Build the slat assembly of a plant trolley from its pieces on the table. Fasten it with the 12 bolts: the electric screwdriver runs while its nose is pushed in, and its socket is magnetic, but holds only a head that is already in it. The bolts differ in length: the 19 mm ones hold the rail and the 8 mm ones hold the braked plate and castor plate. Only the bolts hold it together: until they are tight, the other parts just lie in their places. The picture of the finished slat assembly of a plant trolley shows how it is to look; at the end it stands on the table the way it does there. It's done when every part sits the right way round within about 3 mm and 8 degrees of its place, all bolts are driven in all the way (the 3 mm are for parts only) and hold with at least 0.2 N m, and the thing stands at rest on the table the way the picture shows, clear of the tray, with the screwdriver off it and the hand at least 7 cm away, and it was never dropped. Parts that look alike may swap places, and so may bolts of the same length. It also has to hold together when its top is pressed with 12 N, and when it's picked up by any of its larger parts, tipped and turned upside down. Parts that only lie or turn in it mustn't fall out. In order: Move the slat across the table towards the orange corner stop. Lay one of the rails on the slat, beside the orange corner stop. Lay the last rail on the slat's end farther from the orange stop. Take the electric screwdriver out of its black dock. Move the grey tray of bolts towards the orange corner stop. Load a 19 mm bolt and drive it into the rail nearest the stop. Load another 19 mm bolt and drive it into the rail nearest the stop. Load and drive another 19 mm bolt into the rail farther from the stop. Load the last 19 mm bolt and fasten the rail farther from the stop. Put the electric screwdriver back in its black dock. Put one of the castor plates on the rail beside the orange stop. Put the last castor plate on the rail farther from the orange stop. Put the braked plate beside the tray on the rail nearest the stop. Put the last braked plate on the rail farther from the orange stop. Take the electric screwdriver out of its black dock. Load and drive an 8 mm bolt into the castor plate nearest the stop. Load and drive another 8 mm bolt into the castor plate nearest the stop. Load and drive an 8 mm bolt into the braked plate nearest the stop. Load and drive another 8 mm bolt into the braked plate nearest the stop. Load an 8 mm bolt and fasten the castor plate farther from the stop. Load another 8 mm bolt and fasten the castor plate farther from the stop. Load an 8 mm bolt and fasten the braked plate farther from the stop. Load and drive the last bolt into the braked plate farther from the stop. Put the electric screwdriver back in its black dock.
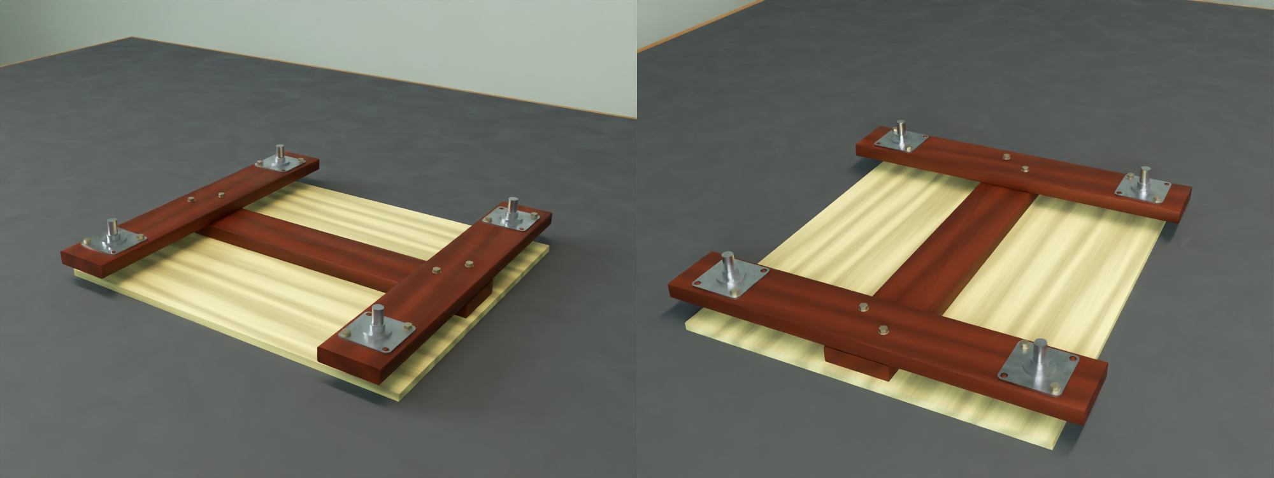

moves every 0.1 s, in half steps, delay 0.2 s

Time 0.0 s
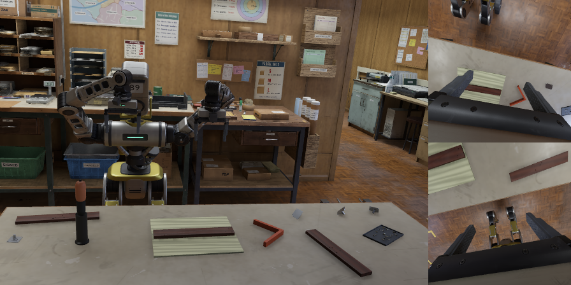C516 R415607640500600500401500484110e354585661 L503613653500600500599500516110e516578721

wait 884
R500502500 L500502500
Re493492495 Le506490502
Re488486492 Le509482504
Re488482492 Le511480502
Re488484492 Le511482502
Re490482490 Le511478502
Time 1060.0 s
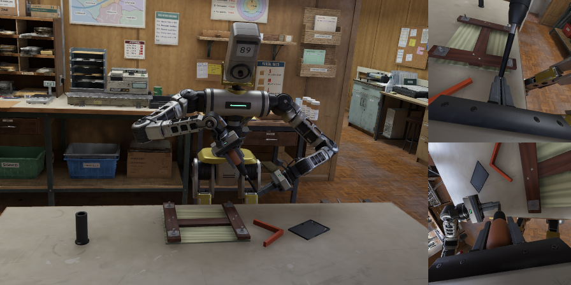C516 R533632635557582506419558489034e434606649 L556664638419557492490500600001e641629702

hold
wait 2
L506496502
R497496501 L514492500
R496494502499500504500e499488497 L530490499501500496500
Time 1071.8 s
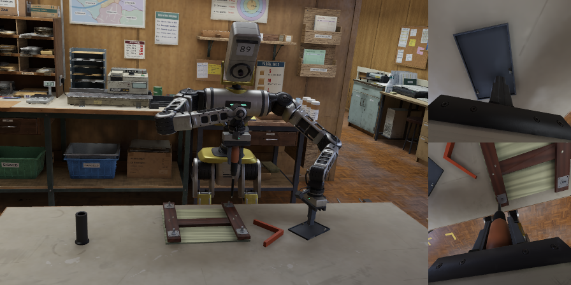C516 R529634646501600500401501487034e459592635 L608685617500600500471500596000e638619683

L491504499
L496500499
L500494500
L503488502500500500514
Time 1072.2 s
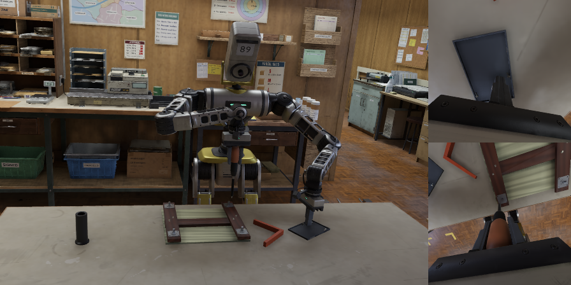C516 R529634646501600500401501487034e459592635 L606685617500600500471500596000e637619681

L511482505500500500508e510500510
Re501492498 L518480510500500500496
L519484511
L517486511
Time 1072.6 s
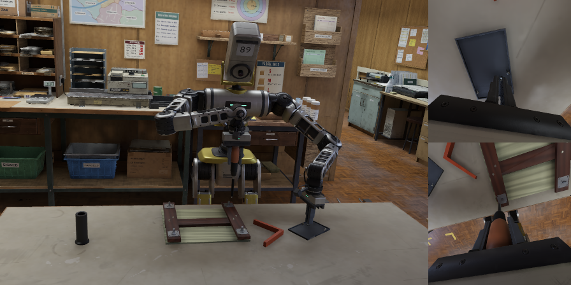C516 R529634646501600500401501487034e459592635 L607682618500600500471500596007e638619682

L509494508
hold
hold
hold
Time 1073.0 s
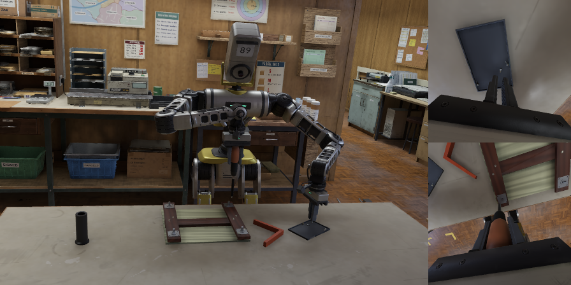C516 R529634646501600500401501487034e459591634 L610680620500600500471500596010e641618685

hold
hold
hold
hold
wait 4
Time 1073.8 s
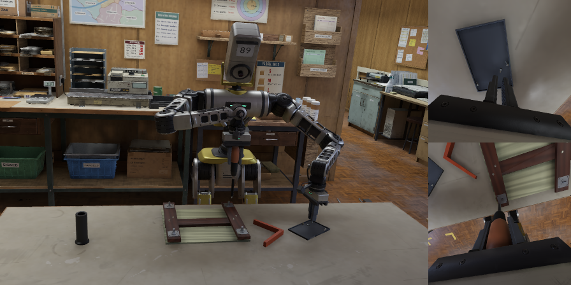C516 R529634646501600500401501487034e459591634 L610680619500600500471500596010e640618685

hold
hold
hold
hold
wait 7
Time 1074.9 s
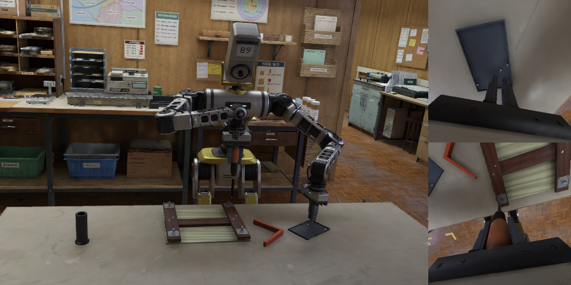C516 R529634646501600500401501487034e459591634 L610680619500600500471500596010e640618685

hold
hold
hold
hold
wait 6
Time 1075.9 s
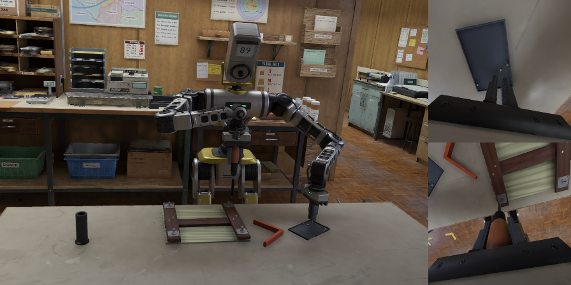C516 R529634646501600500401501487034e459591634 L610680619500600500471500596010e640618685

hold
hold
hold
hold
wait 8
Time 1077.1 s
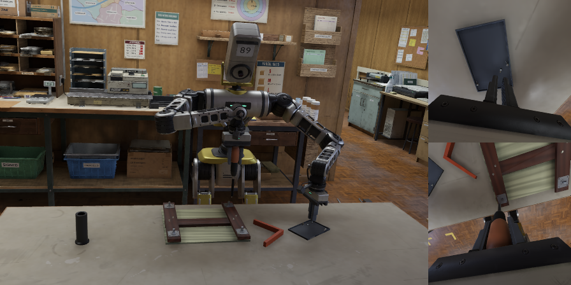C516 R529634646501600500401501487034e459591634 L610680619500600500471500596010e640618685

hold
hold
hold
hold
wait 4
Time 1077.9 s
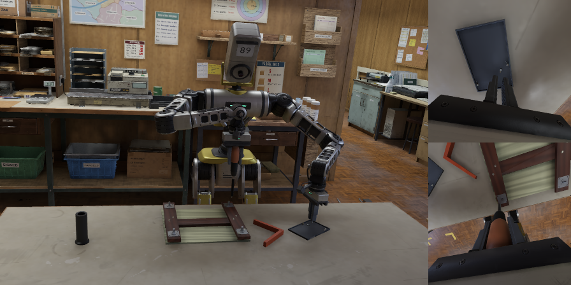C516 R529634646501600500401501487034e459591634 L610680619500600500471500596010e640618685

hold
hold
hold
hold
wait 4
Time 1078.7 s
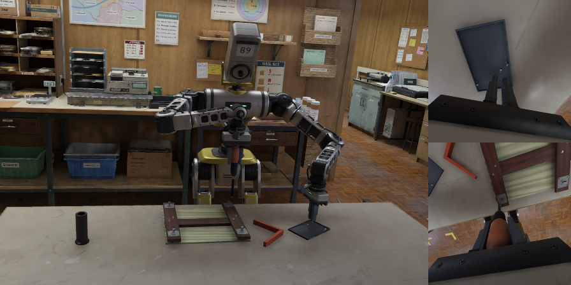C516 R529634646501600500401501487034e459591634 L610680619500600500471500596010e640618685

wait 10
R500502500502500501500 L500504500
R500508500 L496508499
R500516500 L494516498
R500524500 L497524498
R500524500 L498524499
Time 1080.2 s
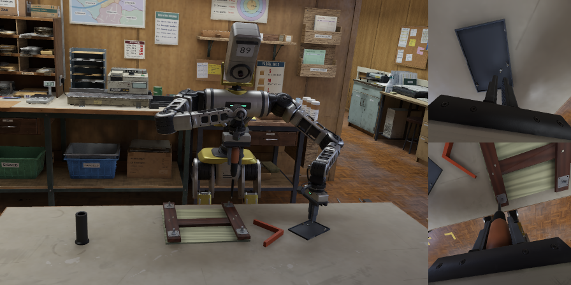C516 R529635646500600501401500487034e459592634 L610681619500600500471500596010e640618685

R500518500 L498518499
R499512502 L498512499
R499508502 L498510499
R500504500 L500508500
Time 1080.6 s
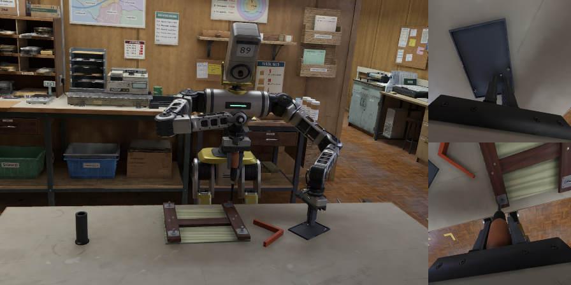C516 R529640645500600501401500487034e458595635 L609685619500600500471500596010e639620684

R500502500
L502506501
R502500501
hold
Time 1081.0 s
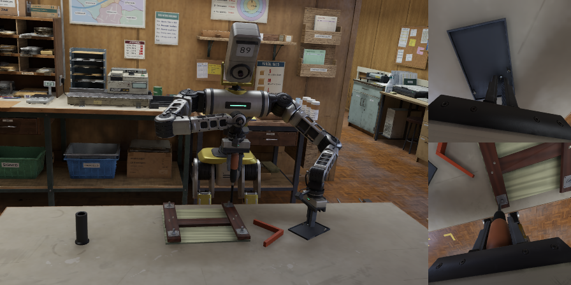C516 R529642646501600501401501487034e458596635 L609686619500600500471500596010e638620684

R500498500
hold
hold
hold
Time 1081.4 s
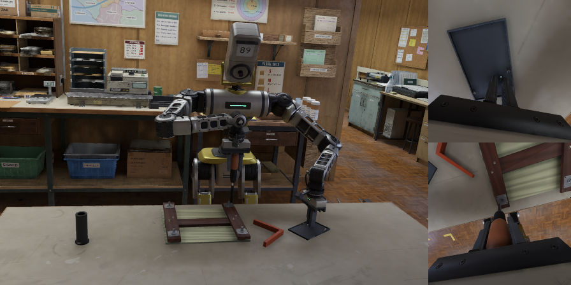C516 R529642646500600501401500487034e458596635 L609686619500600500471500596010e638620684

hold
hold
hold
hold
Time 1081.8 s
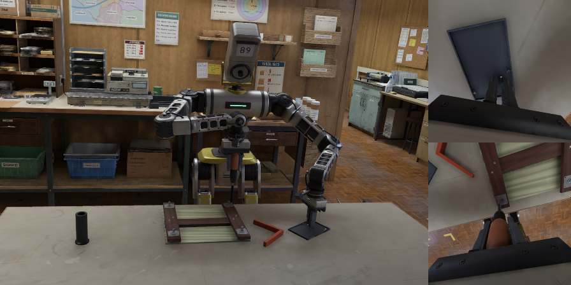C516 R529642646501600501401501487034e458596635 L609686619500600500471500596010e638620684

hold
hold
hold
hold
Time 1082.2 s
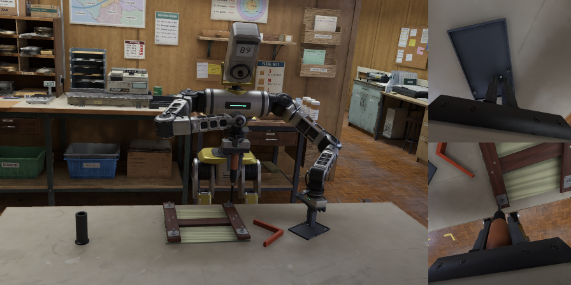C516 R529642646501600501401501487034e458596635 L609686619500600500471500596010e638620684

hold
hold
hold
hold
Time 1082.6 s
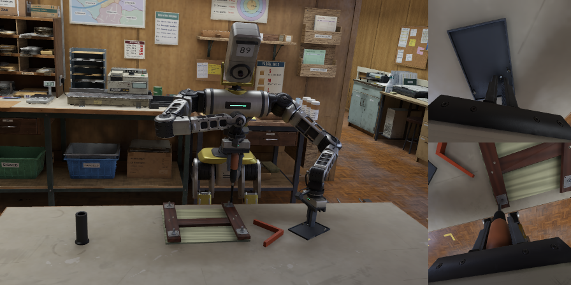C516 R529642646501600501401501487034e458596635 L609686619500600500471500596010e638620684

hold
hold
hold
hold
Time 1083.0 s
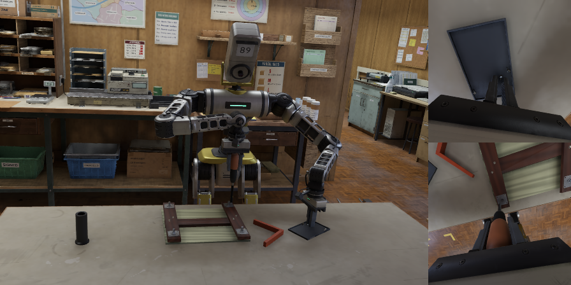C516 R529642646501600501401501487034e458596635 L609686619500600500471500596010e638620684

hold
hold
hold
hold
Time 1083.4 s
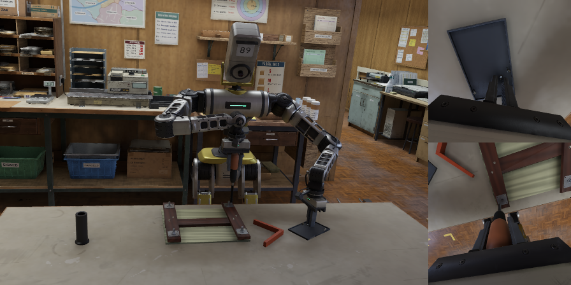C516 R529642646501600501401501487034e458596635 L609686619500600500471500596010e638620684

hold
hold
hold
hold
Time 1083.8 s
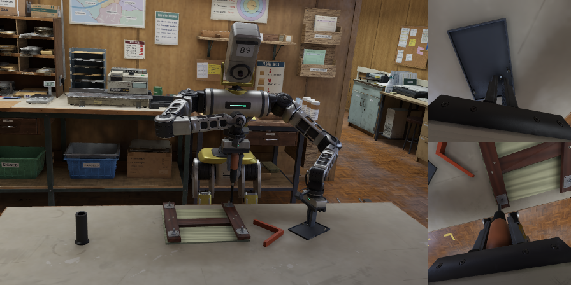C516 R529642646501600501401501487034e458596635 L609686619500600500471500596010e638620684

R500500500 L502506501500500500490
R500504500
R500506500 L502502501
R500510500 L502496501
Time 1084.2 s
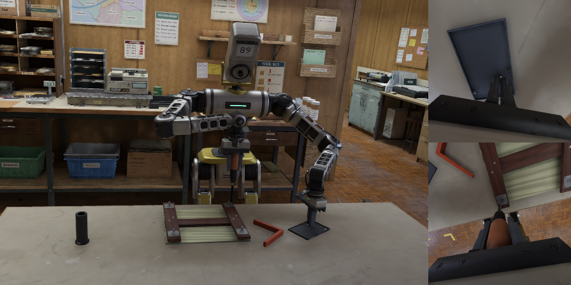C516 R529642646501600501401501487034e458596635 L609686619500600500471500596002e638620684

R500512500 L493488503501502503500
R500510500 L476476500500504507500
R500510500 L454474500500508514500
L430476503501514520500
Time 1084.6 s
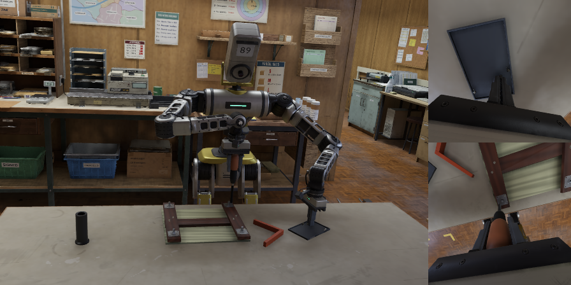C516 R529643646500600501401500487034e458596635 L609685619499600500472500596002e639620684

L411480507502518526500
L397482509501522530500
L393484512500522532500
L393484512499522533500
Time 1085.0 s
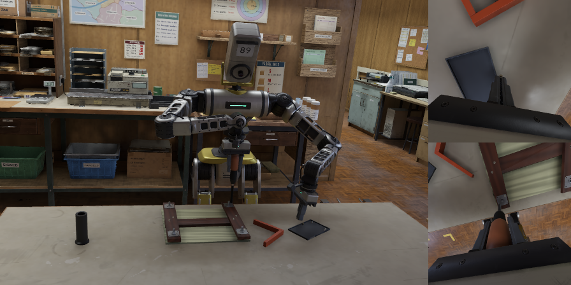C516 R529643646500600501401500487034e458596635 L595680620486599501481496598002e637620683

L394486510501522534500
L393486512502524533500
R500508500 L392486513500524532500
L392484513500522532500
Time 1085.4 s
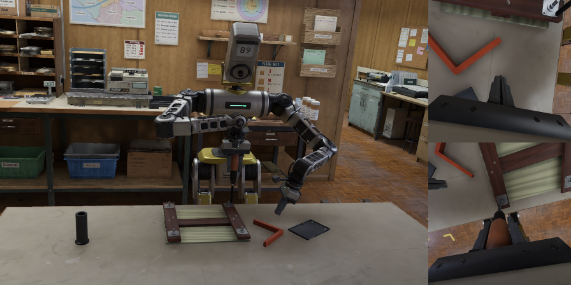C516 R529643646500600501401500487034e458596635 L572677622463593506499494600002e632624680

L392482513502522533500
L391482510502522533500
R500508500 L399486509500520532500
L414490509499518526500
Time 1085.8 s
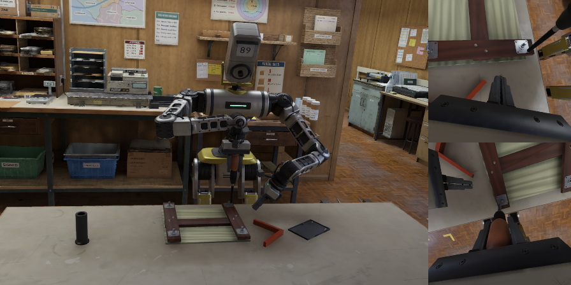C516 R529643646500600501401500487034e458596635 L549673626444582515518495598002e622629676

L436500509500514522500
R500508500 L458514508500508514500
R500510500 L478524504500504507500
L493526500
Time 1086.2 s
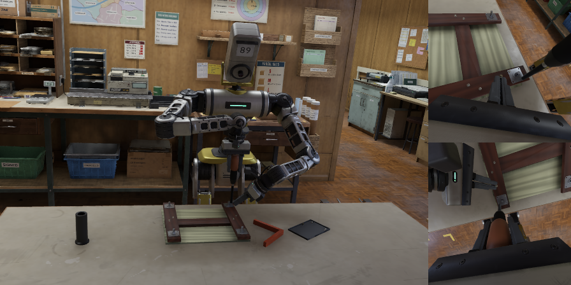C516 R529643646500600501401500487034e458596635 L530671628432569523532499595002e611633672

L500522500
L503516499
L503512499
L500508500
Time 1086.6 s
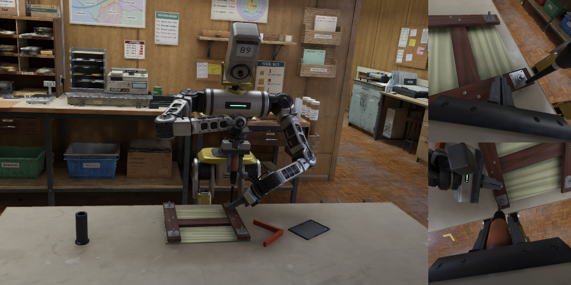C516 R529643646500600501401500487034e458596635 L527676628430567525533500594002e608635673

hold
L500502500
hold
hold
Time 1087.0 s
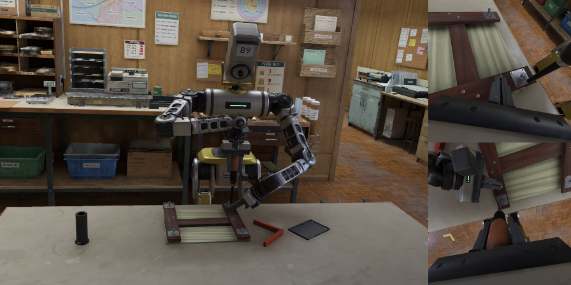C516 R529643646500600501401500487034e458596635 L527678628430567524533500594002e608635673

R498510499
hold
hold
R500508500
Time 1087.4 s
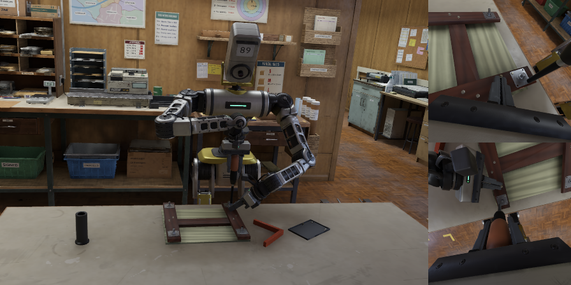C516 R529643646500600501401500487034e458597635 L527678628430567524533501594002e608635673

hold
hold
hold
R501510498
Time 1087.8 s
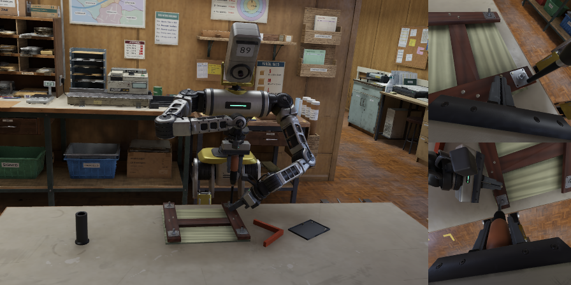C516 R529644646500600501401500487034e458597635 L527678628430567524533500594002e608635673

hold
hold
hold
hold
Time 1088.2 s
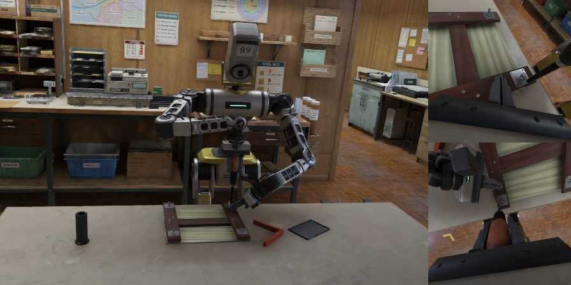C516 R529644646500600501401500487034e459597635 L527678628430567524533500594002e608635673

R500508500
hold
R500510500
hold
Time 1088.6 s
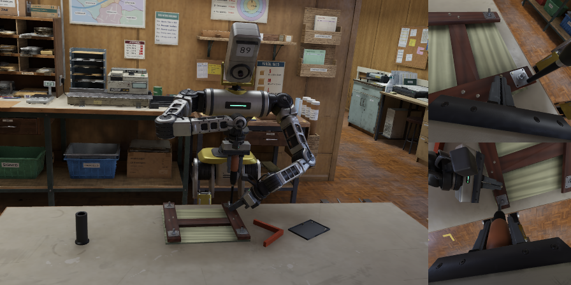C516 R529644646500600501401500487034e459597635 L527678628430567524533500594002e608635673

hold
hold
hold
hold
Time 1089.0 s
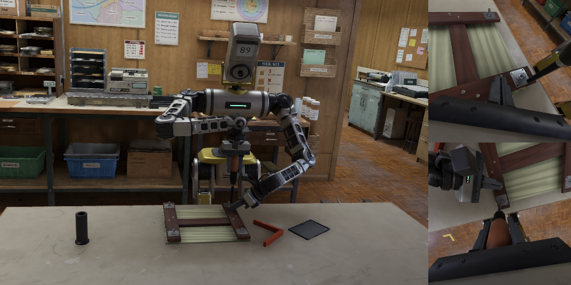C516 R529644646500600501401500487034e459597635 L527678628430567524533500594002e608635673

hold
hold
R500512500
hold
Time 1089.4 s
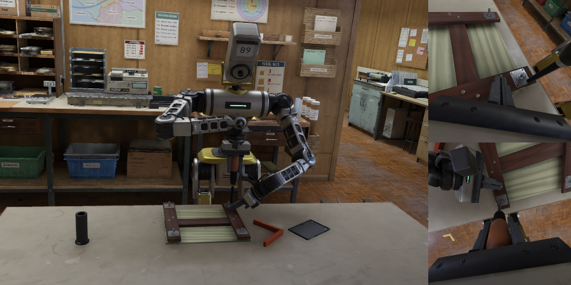C516 R529644646500600501401500487034e459597635 L527678628430567524533500594002e608635673

hold
hold
hold
hold
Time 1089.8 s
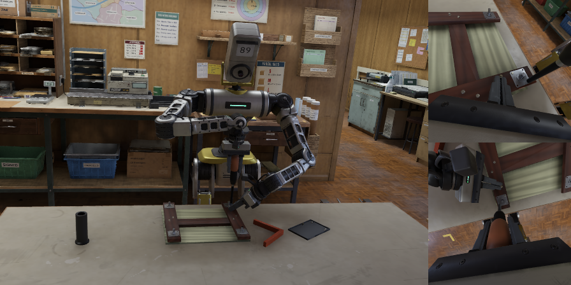C516 R529644646500600501401500487034e459597635 L527678628430567524533500594002e608635673

hold
hold
hold
hold
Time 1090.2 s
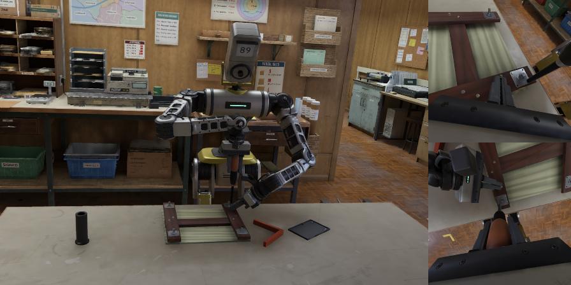C516 R529644646500600501401500487034e459597635 L527678628430567524533500594002e608635673

hold
hold
hold
hold
